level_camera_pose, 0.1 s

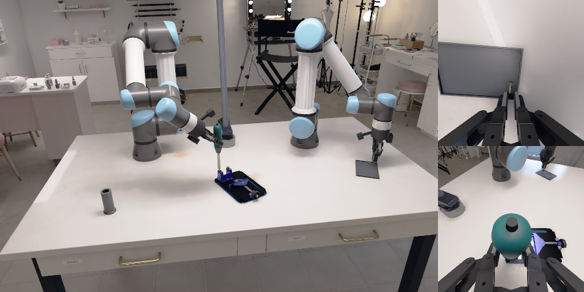R -27 580 1249, 64 66 40, 53 0 -85, 35. L 712 743 1377, 0 100 0, 25 0 97, 10. Camera 785, -1 44 90, 100 3 0
R493645562564566540553500415035 L678686594500600500525500597010

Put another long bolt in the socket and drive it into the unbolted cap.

R493645562564566540553500415025
